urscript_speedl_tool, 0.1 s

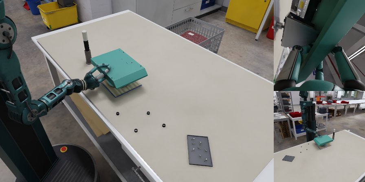R -156 681 952, 74 -38 55, -31 -92 -23, 8, tips 0 -15 153, 9 5 153, -10 6 153. Base. Camera 813, 0 67 74, 100 -1 0

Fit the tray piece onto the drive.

speedl(in_tool([0.000, 0.000, 0.000, 0.00, 0.00, 0.00]), a=5)
rq_move(249)
set_thumb([0.000, 0.000, 0.000])
set_index([-0.019, -0.010, -0.005])
set_middle([0.000, 0.000, 0.000])
set_base([0.000, 0.000, 0.00])
